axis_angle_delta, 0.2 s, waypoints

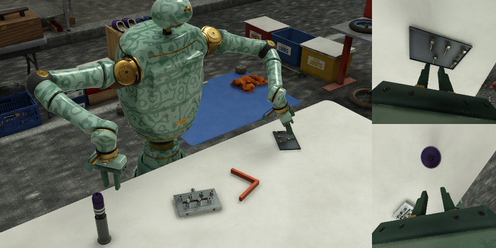R 327 -489 194, 0 0 -100, -90 -44 0, 32. L 447 398 58, 23 32 -92, -80 60 1, 21. Base. Camera 1303 -1056 1132, -62 58 -54, 69 72 -1

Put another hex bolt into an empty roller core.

right position: 0.0 0.0 0.0
left position: 0.0 0.1 -0.6; rotation: 0.01 -1.00 0.00 0.5
base: 0.0 0.0 0.0
